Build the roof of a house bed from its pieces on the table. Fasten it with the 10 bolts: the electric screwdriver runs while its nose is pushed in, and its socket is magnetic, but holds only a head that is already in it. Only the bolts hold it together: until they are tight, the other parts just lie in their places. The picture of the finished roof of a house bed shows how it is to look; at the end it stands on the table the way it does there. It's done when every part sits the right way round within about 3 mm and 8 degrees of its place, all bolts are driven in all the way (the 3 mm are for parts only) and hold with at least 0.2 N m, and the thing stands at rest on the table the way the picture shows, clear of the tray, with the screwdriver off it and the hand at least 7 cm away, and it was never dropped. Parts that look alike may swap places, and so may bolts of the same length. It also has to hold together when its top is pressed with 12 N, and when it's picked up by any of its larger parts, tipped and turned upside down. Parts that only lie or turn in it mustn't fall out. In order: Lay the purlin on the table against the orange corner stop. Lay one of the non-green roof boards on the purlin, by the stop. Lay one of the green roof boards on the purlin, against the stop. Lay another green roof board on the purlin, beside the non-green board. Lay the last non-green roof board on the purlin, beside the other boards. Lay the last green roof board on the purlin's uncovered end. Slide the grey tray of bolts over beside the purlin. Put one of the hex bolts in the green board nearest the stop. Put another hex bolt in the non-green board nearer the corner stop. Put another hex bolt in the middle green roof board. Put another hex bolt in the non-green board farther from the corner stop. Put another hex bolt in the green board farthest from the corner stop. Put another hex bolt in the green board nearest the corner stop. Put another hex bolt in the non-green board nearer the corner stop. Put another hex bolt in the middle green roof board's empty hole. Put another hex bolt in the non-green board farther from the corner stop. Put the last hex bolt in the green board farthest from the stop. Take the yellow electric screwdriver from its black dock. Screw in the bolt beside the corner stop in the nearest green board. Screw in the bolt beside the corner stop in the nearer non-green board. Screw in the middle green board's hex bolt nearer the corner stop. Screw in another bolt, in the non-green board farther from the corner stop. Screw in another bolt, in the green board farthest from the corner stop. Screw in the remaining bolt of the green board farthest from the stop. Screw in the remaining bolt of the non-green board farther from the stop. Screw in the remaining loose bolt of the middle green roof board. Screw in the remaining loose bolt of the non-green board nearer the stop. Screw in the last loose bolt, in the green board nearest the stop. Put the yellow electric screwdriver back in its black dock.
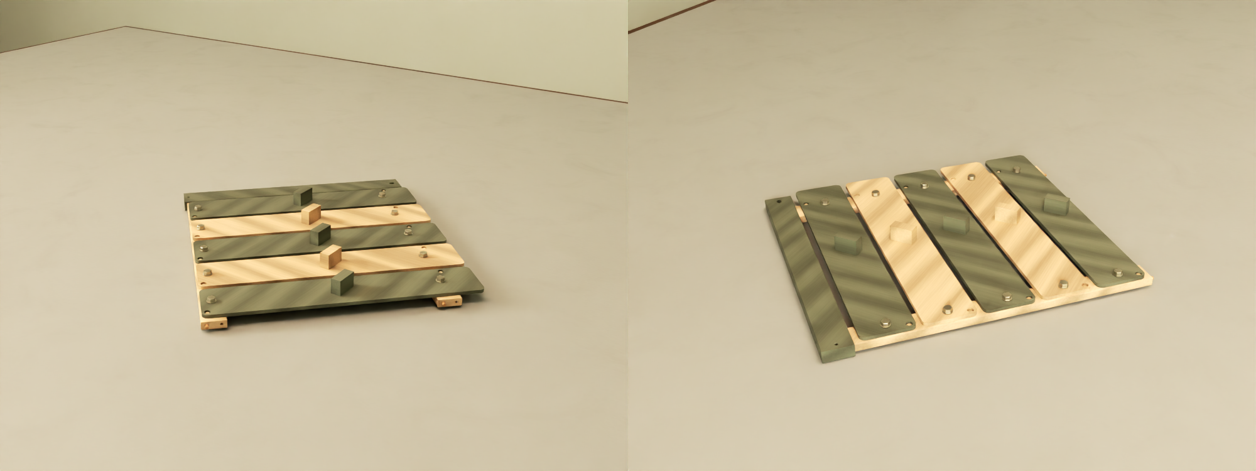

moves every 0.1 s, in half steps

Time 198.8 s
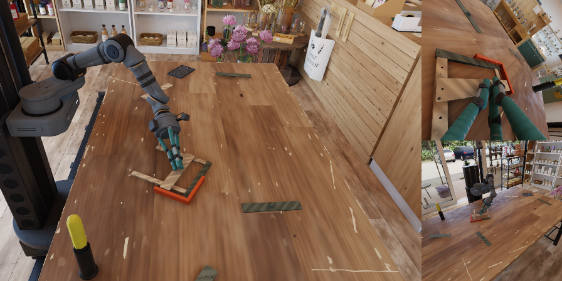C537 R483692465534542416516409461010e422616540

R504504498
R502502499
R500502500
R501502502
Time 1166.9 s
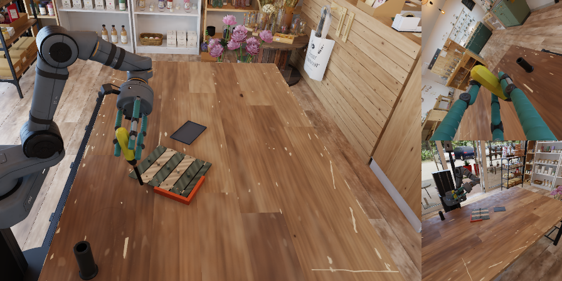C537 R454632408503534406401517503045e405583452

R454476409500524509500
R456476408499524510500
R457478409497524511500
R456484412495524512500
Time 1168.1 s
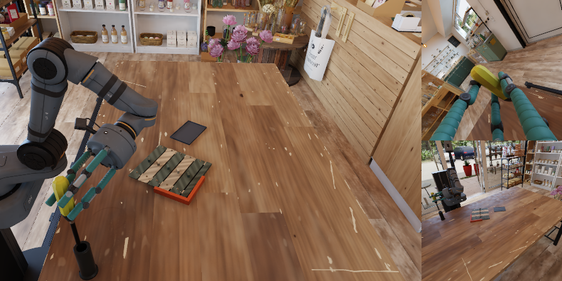C537 R431632363459525412409501542045e412582429

hold
hold
R500500500
hold
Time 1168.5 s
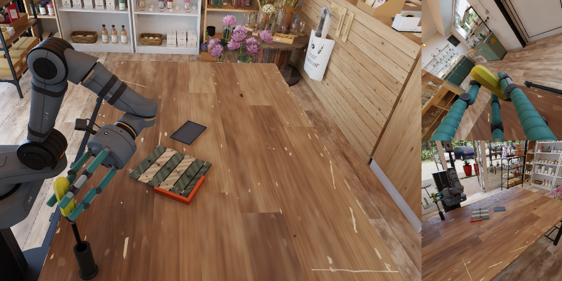C537 R432632363460525412409501542045e412582429

hold
hold
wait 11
R500508500
R500524500499500503500
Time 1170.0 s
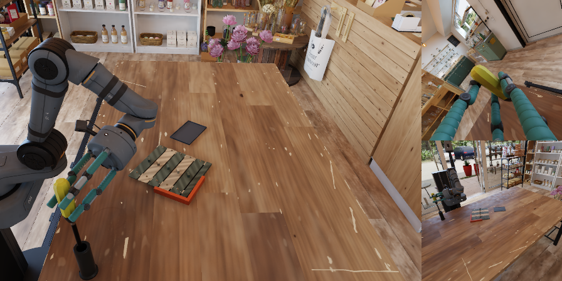C537 R431634363459525412409501542045e412582429

R503542501
R503556501
R502564499
R499568498
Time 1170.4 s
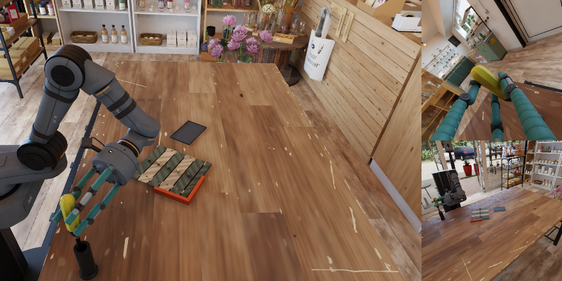C537 R432647363459523412409500542045e421586429

R500562500
R499546503
R499530503
R501524502
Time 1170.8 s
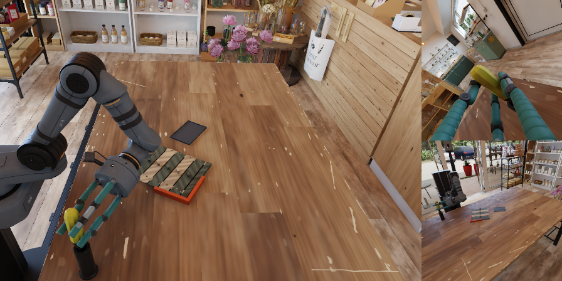C537 R432657363459524412409500542045e428590429

R502524499502500499500
R499522498
R499518498
R500512500
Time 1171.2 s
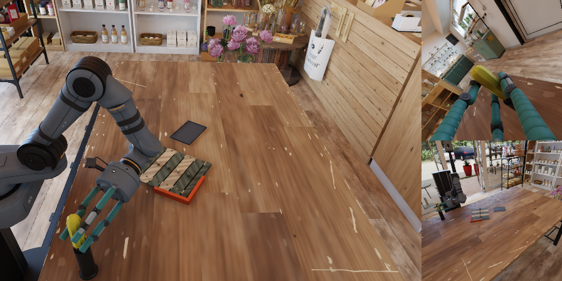C537 R432661363459525412409500542045e432592429

R500508500
hold
hold
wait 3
R498502496500500500520
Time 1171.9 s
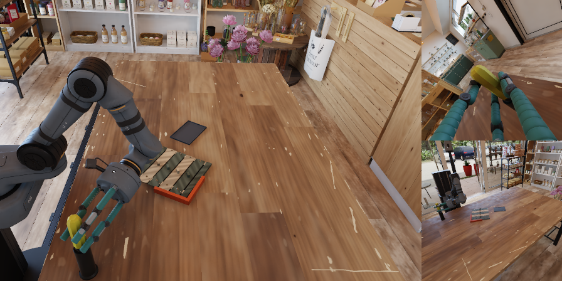C537 R432662363459525412409500542045e432593429

hold
R499502498
hold
hold
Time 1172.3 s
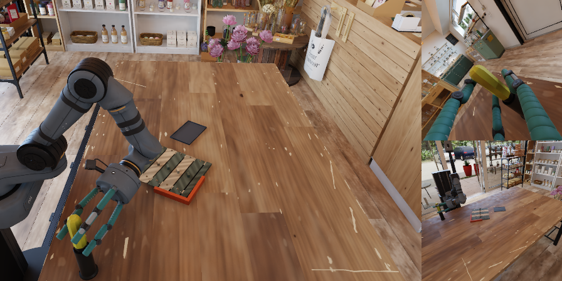C537 R432662363459525412409500542066e433593428

hold
R504498507
R509498520
R517496534
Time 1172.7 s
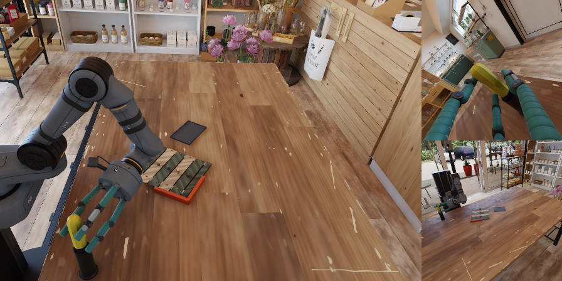C537 R433662366459525412409500542066e433593430

R526496547
R527496554
R526494556
R521494550
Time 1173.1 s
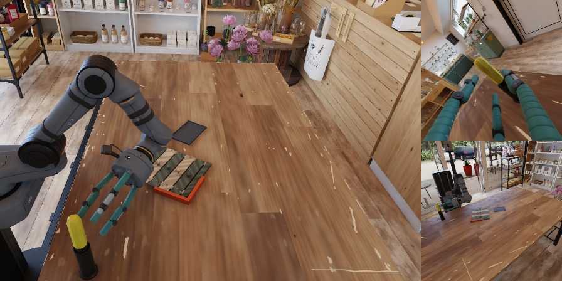C537 R439661378459525412409500542065e434595437

R515496535
R509498520
hold
hold
